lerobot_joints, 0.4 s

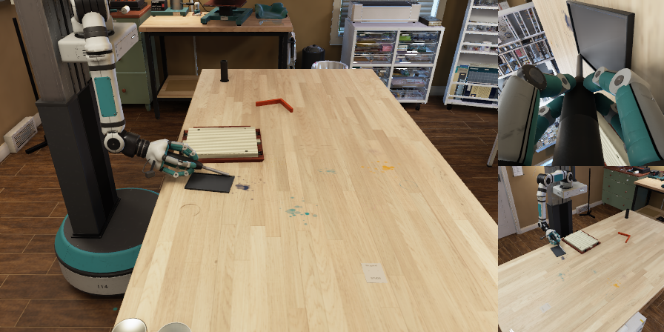R joints 68 75 96 107 66 78, 466 -410 815, 93 4 -36, -17 93 -34, 24, tips 0 -23 145, 19 -8 146, 12 14 146, -10 16 146, -21 -6 146. Torso joints 776. Base. Camera 685 -1567 1505, -2 86 -52, 100 3 0
{"j1.pos": 67.8, "j2.pos": 74.8, "j3.pos": 96.2, "j4.pos": 106.6, "j5.pos": 66.4, "j6.pos": 77.9, "grip.pos": 15, "thumb_x.pos": 0.0, "thumb_y.pos": -22.7, "thumb_z.pos": 145.4, "index_x.pos": 19.1, "index_y.pos": -8.0, "index_z.pos": 146.1, "middle_x.pos": 12.5, "middle_y.pos": 13.8, "middle_z.pos": 146.1, "ring_x.pos": -9.8, "ring_y.pos": 16.2, "ring_z.pos": 145.6, "little_x.pos": -21.2, "little_y.pos": -5.7, "little_z.pos": 146.0, "t1.pos": 776.2, "forward.pos": 0.0, "left.pos": 0.0, "turn_left.pos": 0.0}

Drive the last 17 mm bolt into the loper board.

{"j1.pos": 67.3, "j2.pos": 68.8, "j3.pos": 100.0, "j4.pos": 104.4, "j5.pos": 60.8, "j6.pos": 71.9, "grip.pos": 6, "thumb_x.pos": 1.0, "thumb_y.pos": 3.3, "thumb_z.pos": 129.4, "index_x.pos": -17.0, "index_y.pos": 4.4, "index_z.pos": 116.2, "middle_x.pos": -10.5, "middle_y.pos": -14.2, "middle_z.pos": 118.1, "ring_x.pos": 10.6, "ring_y.pos": -14.4, "ring_z.pos": 116.8, "little_x.pos": 14.7, "little_y.pos": 1.3, "little_z.pos": 119.0, "t1.pos": 776.4, "forward.pos": 0.0, "left.pos": -0.1, "turn_left.pos": 0.0}
